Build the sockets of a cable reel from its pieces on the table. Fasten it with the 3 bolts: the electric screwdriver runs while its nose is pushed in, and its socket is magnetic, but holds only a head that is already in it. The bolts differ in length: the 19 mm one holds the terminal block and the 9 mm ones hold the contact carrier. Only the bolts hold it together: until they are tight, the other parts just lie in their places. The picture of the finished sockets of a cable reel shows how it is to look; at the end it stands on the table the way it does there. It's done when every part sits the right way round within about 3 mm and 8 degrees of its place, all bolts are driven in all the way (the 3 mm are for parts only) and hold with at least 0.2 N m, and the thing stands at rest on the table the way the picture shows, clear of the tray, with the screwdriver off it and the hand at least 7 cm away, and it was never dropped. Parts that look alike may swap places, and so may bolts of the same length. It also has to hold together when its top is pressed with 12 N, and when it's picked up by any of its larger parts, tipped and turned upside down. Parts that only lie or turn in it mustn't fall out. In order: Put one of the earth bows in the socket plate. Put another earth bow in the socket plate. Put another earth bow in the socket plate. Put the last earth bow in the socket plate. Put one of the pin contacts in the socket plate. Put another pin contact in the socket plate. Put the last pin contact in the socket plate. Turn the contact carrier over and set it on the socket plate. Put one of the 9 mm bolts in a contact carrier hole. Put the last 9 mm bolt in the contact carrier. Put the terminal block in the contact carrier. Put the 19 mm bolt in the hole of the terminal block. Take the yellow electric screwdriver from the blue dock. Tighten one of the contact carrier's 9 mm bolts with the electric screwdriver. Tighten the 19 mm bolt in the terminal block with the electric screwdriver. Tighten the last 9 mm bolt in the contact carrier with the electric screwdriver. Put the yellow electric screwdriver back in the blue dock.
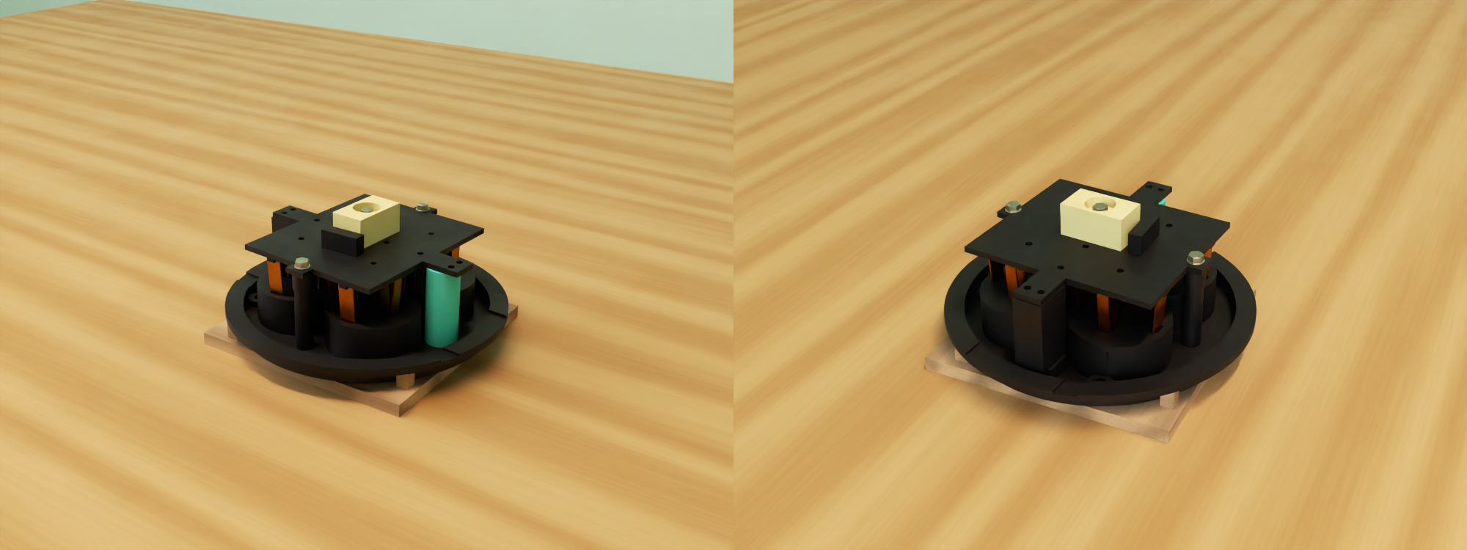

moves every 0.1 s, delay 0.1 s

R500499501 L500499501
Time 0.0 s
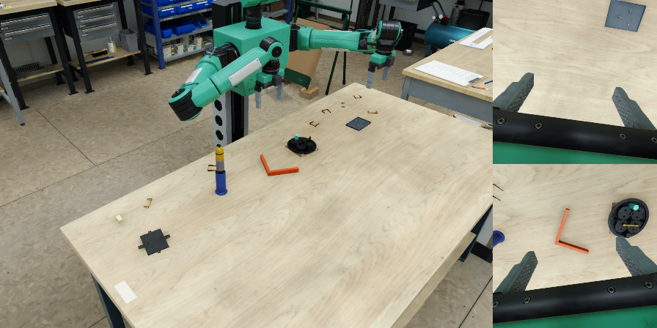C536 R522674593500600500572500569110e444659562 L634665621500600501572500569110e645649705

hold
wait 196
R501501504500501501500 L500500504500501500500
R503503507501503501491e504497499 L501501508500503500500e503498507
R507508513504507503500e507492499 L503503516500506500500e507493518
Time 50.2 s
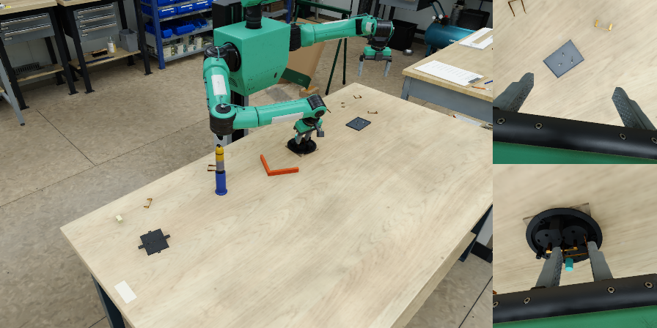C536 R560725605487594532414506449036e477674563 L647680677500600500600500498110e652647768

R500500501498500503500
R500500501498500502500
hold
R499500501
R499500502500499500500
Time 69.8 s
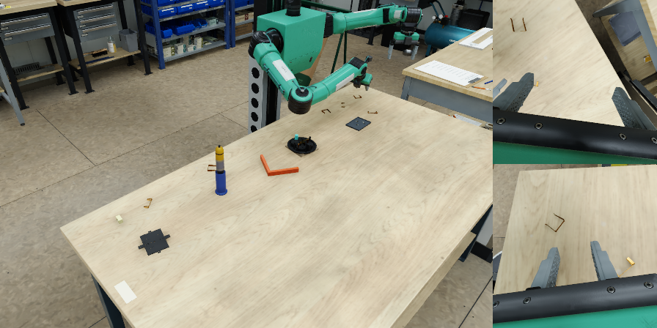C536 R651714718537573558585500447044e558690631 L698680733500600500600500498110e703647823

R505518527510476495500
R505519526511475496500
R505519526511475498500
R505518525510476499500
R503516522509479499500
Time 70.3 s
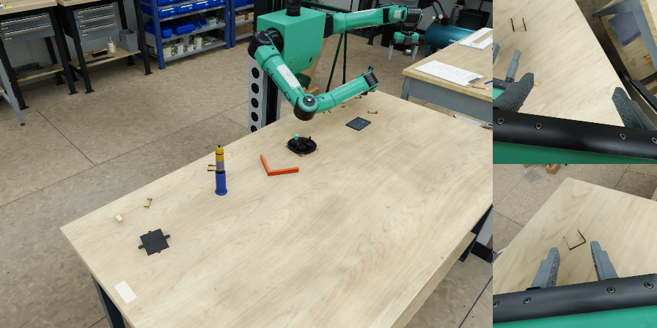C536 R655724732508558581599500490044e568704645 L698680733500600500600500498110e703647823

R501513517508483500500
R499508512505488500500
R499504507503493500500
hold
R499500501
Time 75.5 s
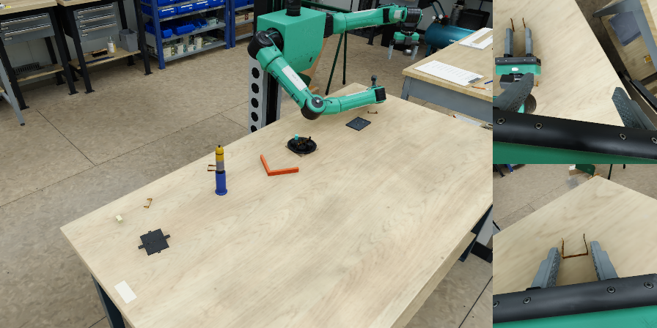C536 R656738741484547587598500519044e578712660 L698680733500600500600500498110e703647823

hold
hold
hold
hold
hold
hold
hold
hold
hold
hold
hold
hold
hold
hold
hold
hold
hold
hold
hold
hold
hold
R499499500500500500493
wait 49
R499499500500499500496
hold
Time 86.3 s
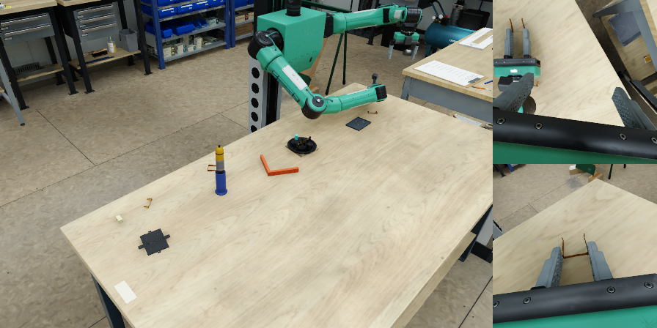C536 R656734741484548586598501518036e578711660 L698680733500600500600500498110e703647823

R493476484492513499500
R491474476489518499500
R489473471488522500500
R487472469487524501500
R486473468487524502500
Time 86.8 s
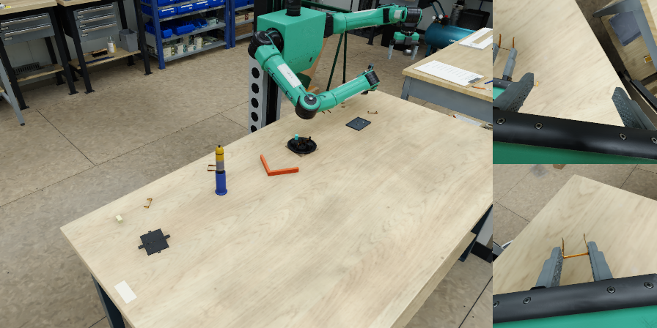C536 R652721729510563577599500487036e568702643 L698680733500600500600500498110e703647823

R486475466487524504500
R486477463487524505500
R484484462487524507500
R482491460488525508500
R480496459489525509500
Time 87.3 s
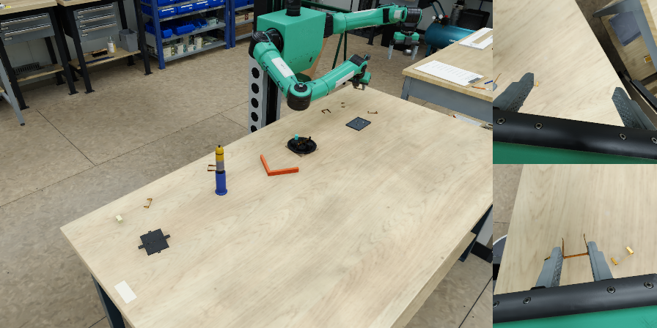C536 R645711710533580549583500445036e555682628 L698680733500600500600500498110e703647823

R479500457489524510500
R478501456490524510500
R478502457491525511500
R476501458492525512500
R476500459493525513500
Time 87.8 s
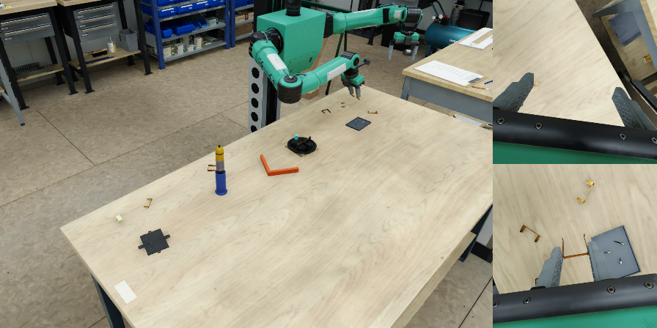C536 R634711687533593519551499414036e544671621 L698680733500600500600500498110e703647823

R475499459494525514500
R475500459495524515500
R475500459497524515500
R475500459498525514500
R475499460499525514500e486490497
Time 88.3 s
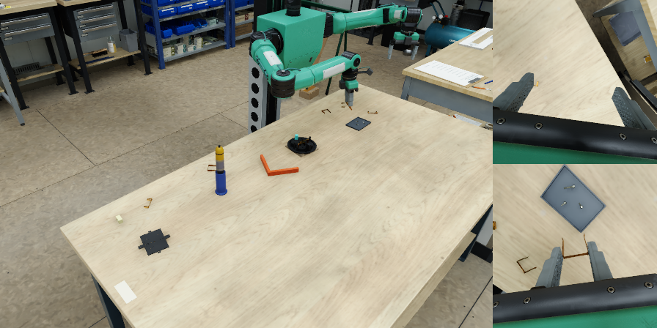C536 R621711665512599500508499400036e536664618 L698680733500600500600500498110e703647823

R475499461501525515500
R474499463502524514500
R474500464503524514500
R476499465504523513500
R477500466505522512500
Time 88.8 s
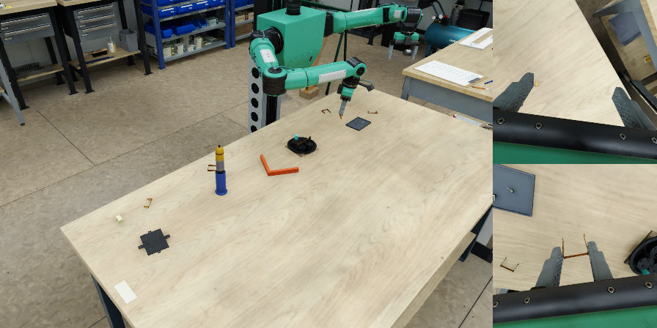C536 R608711645486599504463499407036e527660617 L698680733500600500600500498110e703647823

R479502469505520510500
R480504471505519509500
R481506472505517508500
R482506473506515507500e490495499
R483507474506515506500e492491499
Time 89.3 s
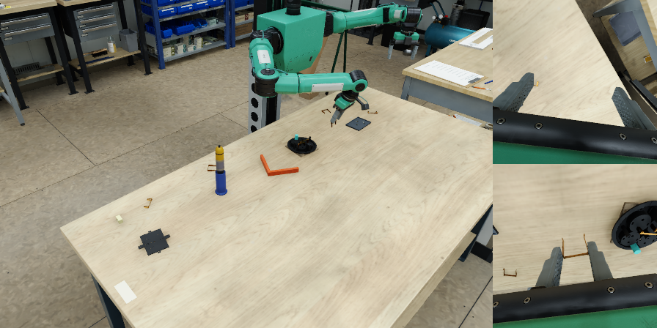C536 R598714628474594521433498425036e520662616 L698680733500600500600500498110e703647823

R484506474505515505500
R486504478505513505500
R488504482504510504500
R493503488503507502500
R496502493502504501500
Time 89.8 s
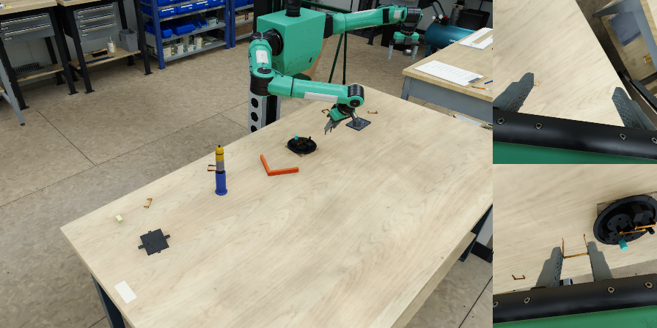C536 R591717616472589536418498443036e515661616 L698680733500600500600500498110e703648823

hold
hold
hold
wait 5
R499499501500501500500
hold
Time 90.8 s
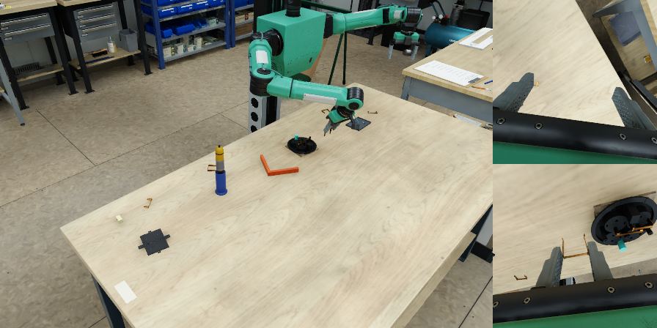C536 R590717615473588538417498445036e515661616 L698680733500600500600500498110e703648823

hold
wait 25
R497499501499500500500
R493500501
R485500503497500499500
R478499505496500499500
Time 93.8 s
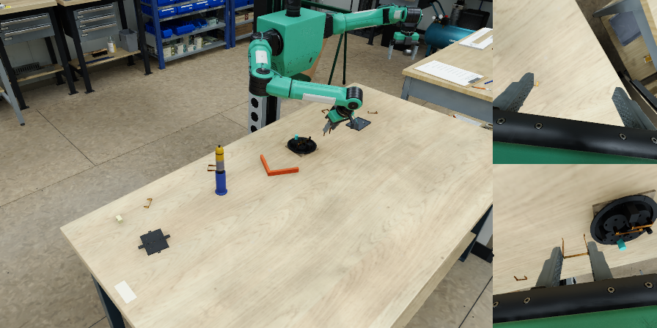C536 R589717615473589538416498445036e513661616 L698680733500600500600500498110e703648823

R473498507495500499500
R471499507495500499500
R471500506495500499500
R472501506495499499500
R475501505496499499500
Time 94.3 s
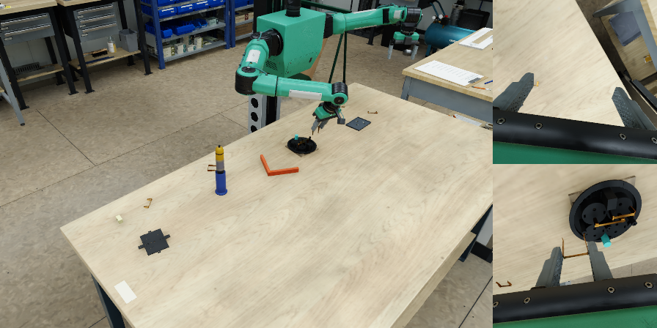C536 R576717618475592529416494446036e498660617 L698680733500600500600500498110e703648823

R479501504497500499500
R484501503
R488502502499500500500e490497503
R491503502 Le500499499
R494505502e497499501
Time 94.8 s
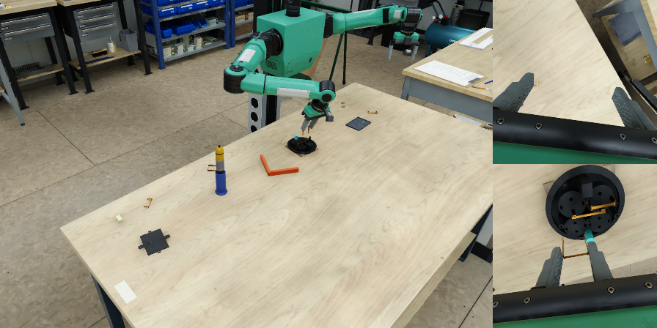C536 R566719620476594525417493445036e487660620 L698680733500600500600500498110e703647823

R497507501 Le501504498
R499506500
R499510501
R500507500
R499505501
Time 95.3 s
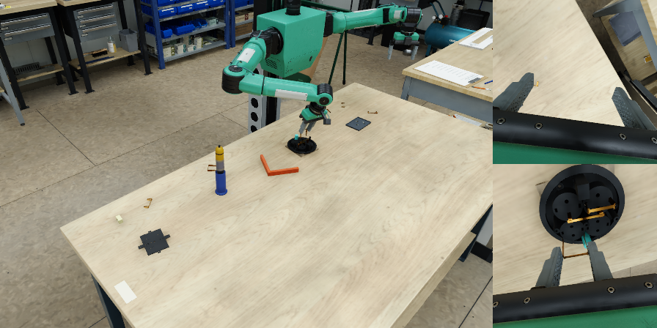C536 R564723620476594525417493445036e486660620 L698680733500600500600500498110e703648823

R499503501
hold
R500500501
hold
hold
hold
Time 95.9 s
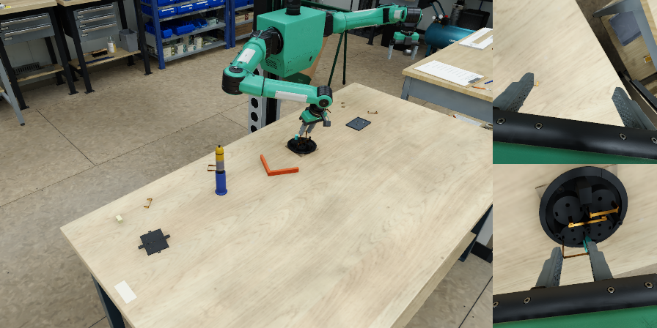C536 R564725620476594524417493445036e486661620 L698680733500600500600500498110e703648823

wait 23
R499500501
hold
R499501501
R499501500
R499501500
hold
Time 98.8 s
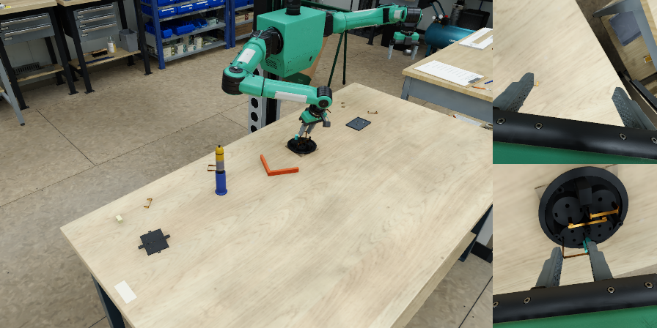C536 R564725620476594525417493445036e486661620 L698680733500600500600500498110e703648823

R500501501
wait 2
R500500500
R499501500
hold
R499499501
